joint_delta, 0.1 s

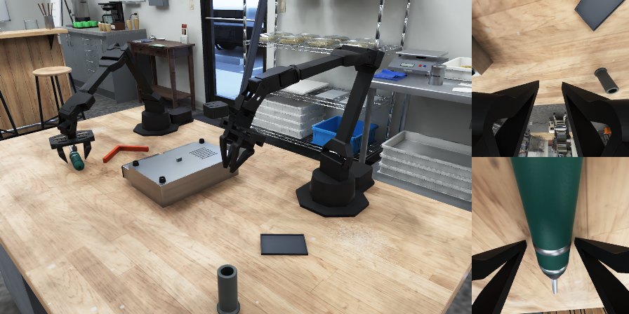R joints 18 30 90 -16 71 129, 483 -387 14, -8 -29 -95, 97 -25 0, 62. L joints 18 -18 117 -2 56 4, 394 371 200, 42 -10 -90, 24 97 1, 30. Camera 943 953 587, -64 -65 -41, -71 71 -2

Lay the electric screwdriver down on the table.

R500493497502512494500
